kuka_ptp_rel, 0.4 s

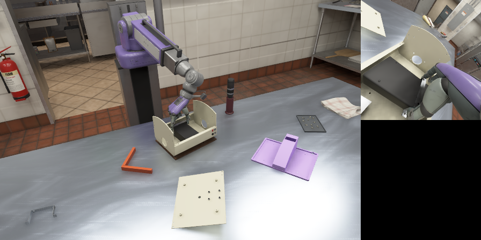R joints -16 73 78 -37 -79 103, 602 42 66, 0 2 -100, 21 -98 -1, 46, tips 15 1 122, 15 92 122, 7 33 70, -8 29 64, -17 31 57. Torso joints 692. Base. Camera 1534 -251 711, -80 26 -53, 34 94 -6

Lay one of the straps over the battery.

PTP_REL {A1 -0.02, A2 -0.25, A3 0.5, A4 -0.03, A5 0.19, A6 0.17}
GRIP(31.1)
